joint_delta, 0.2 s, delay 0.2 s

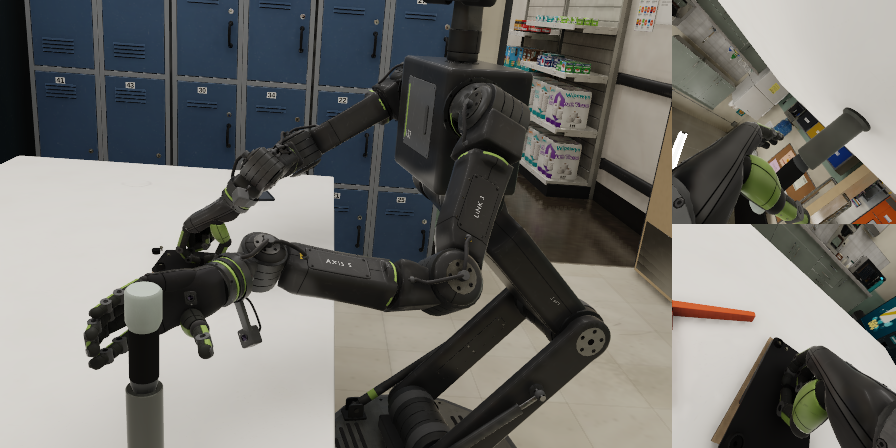R joints 59 -4 -73 75 17 -95 83, 528 78 18, 0 0 -100, 96 -27 0, 0, tips 15 40 105, 20 57 108, 6 45 63, -10 43 56, -21 42 51. L joints 26 36 -5 77 -31 -43 -29, 594 611 135, 17 98 -4, -98 17 11, 96, tips 15 13 123, 21 -105 124, 4 -106 125, -13 -107 122, -28 -105 102. Torso joints 344. Base. Camera 553 1269 507, -22 -92 -31, -98 21 7

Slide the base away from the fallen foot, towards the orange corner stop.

R568509454522584488539509t501490501i498509499m500499507r500499504l500499503 L499499500502499499500500t500500500i500500500m500501500r500500500l500500500 T501 B500500501
